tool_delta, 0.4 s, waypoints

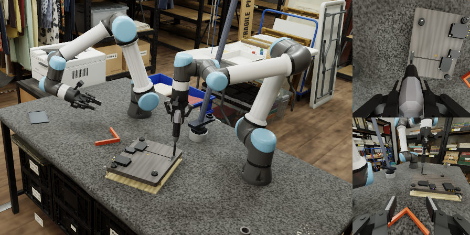R -337 835 1751, 95 23 -23, -24 -1 -97, 60. L 76 772 1547, 0 100 -2, -97 1 23, 32. Camera 1032, 4 44 90, 100 -9 0

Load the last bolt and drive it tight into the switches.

R500500500500500500500 L498501500500500500490
